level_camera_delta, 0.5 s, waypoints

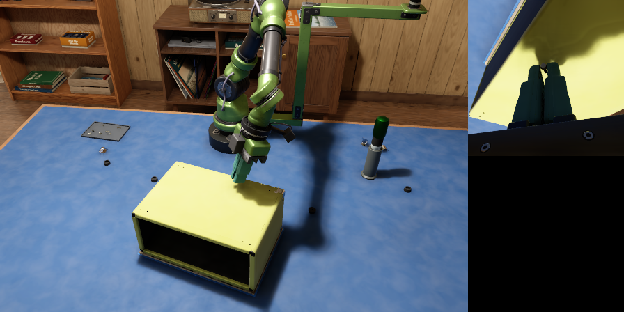R 2 632 742, -29 95 -8, 39 4 -92, 6. Camera 814, -1 61 79, 100 1 0

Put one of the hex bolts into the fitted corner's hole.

R521518495493492502501
